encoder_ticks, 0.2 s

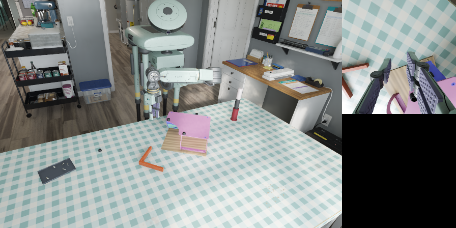R joints -26 110 71 123 63 94 49, 504 -238 142, 0 0 -100, -50 86 0, 28. Torso joints 554. Base. Camera 1458 -608 777, -76 38 -52, 43 90 3
1749,3296,2854,3446,2766,3123,2601,28,554,0,0,2048

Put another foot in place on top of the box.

1750,3297,2854,3445,2766,3123,2601,28,554,-2,-5,2052
